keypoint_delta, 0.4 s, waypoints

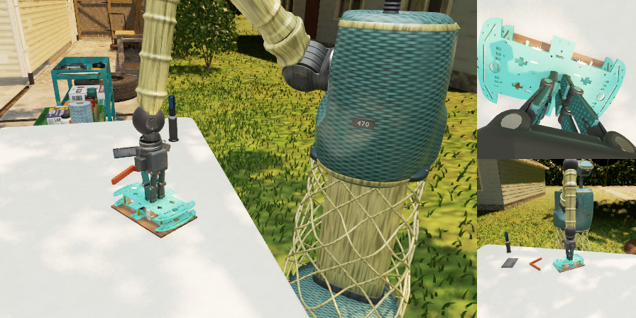R -235 532 949, 1 100 0, 77 -1 -64, 8. Base. Camera 599, 1 40 92, 100 -3 0

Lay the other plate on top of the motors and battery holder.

R501501500496500503505500496 B500500500
